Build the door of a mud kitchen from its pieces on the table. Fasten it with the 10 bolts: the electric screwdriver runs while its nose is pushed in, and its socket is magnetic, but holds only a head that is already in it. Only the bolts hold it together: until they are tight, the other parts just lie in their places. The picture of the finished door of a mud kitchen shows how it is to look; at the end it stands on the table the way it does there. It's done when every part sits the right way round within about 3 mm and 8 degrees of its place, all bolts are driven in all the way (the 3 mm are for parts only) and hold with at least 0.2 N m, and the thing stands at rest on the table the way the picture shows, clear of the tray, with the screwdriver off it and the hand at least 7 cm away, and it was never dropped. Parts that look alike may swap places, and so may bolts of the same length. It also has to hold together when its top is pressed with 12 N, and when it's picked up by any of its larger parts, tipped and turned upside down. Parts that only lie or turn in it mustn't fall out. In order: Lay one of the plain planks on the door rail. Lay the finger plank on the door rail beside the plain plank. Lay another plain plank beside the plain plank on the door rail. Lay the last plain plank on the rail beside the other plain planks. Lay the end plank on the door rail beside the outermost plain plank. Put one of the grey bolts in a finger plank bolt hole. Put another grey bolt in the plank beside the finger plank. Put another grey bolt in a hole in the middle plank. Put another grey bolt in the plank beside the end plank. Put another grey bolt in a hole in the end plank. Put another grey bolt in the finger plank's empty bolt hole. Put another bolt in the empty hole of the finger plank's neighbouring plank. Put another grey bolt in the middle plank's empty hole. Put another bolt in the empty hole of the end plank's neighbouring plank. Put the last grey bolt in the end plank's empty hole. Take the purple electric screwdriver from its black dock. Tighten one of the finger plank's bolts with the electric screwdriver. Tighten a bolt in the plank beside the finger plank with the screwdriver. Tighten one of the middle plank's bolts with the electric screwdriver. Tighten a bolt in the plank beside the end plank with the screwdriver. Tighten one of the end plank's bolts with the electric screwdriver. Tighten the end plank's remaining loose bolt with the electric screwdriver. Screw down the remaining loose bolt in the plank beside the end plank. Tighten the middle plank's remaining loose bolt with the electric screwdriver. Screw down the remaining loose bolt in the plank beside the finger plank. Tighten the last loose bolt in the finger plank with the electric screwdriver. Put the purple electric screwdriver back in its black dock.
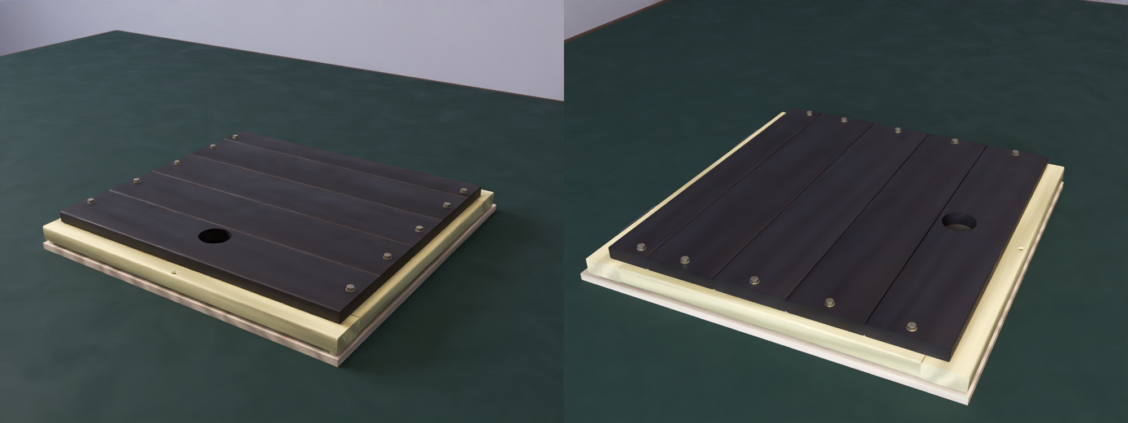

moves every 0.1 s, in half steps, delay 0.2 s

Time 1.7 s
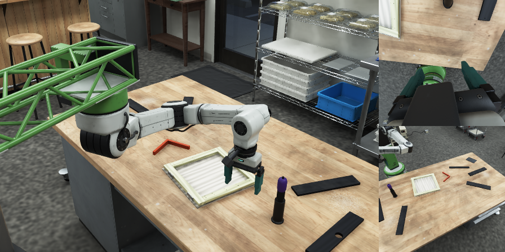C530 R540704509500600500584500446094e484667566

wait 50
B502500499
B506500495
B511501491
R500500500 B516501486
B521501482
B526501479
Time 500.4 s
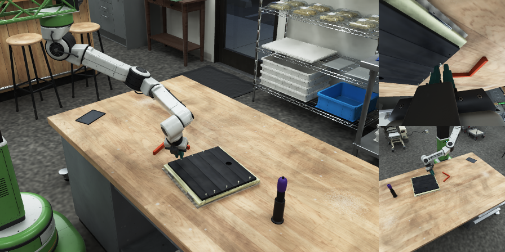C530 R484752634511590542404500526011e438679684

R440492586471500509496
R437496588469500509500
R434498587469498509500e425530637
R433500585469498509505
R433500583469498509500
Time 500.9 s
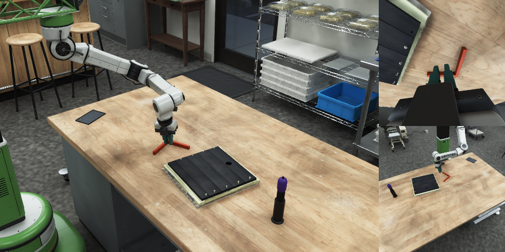C530 R470750654506598520404501527014e429685716

R429498580469498509500
R427496574469498509500
R424498571469498509500
R420500572471496509500e368520569
R418498573473496508500
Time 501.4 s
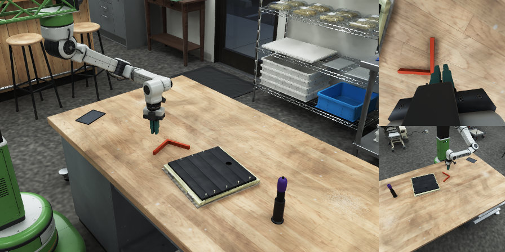C530 R452749676499600492403501524009e401693746

R417498574475496507500
R413498571477494507500
R410500568481492505500
R409500564487492505500
R408502562491492503500
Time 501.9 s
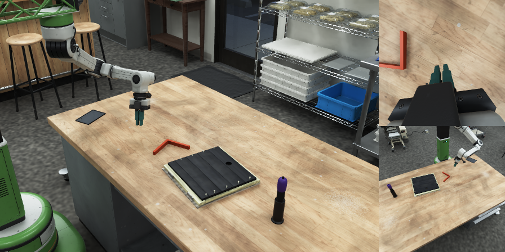C530 R427749697494594466402501519009e357697761

R407500558494492502500
R404500557499492503500
R404502553501492502500
R403504549501490502500
R402504545499490503500
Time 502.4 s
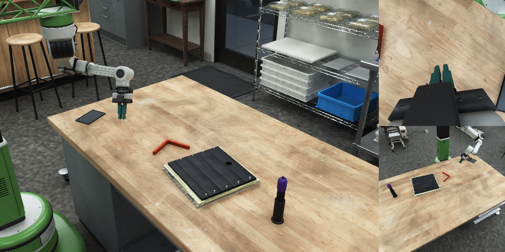C530 R403749712496592460401501512009e323690760

R401506543499490503500
R399508544500490500500
R399510544500490500500
R398512540501492502500
R400514540501492502500
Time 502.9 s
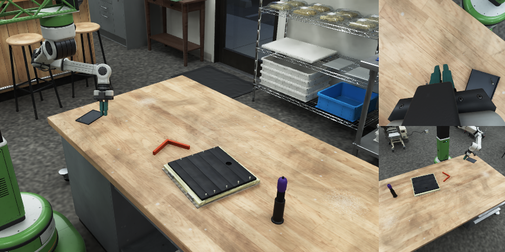C530 R379751723499592460400501503009e298681751

R403514538500492500500
R415512534500492500500
R427512527500492500500
R443510519500494500500
R461508510
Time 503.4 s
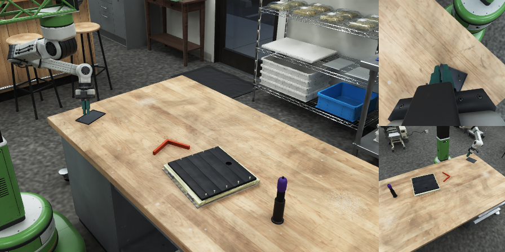C530 R353754733502592460400500495009e278670735

R477506507501498502500
hold
hold
hold
hold
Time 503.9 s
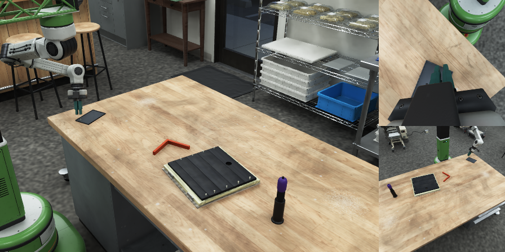C530 R344756736503592460400500492009e274667729

hold
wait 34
R498500501496500500500
R500504504489500500500
R499510509480502499500
R500514513471502498500
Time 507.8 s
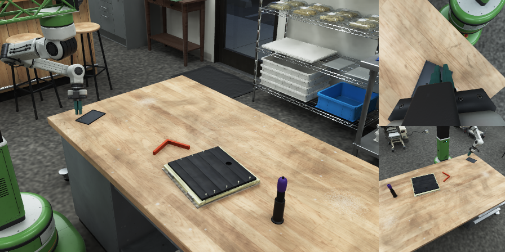C530 R344756736503591458400500492009e274667729

R499514513467502497500
R501514515465502498500
R501514515465502498500
R500514513467502497500
R498512511471502498500
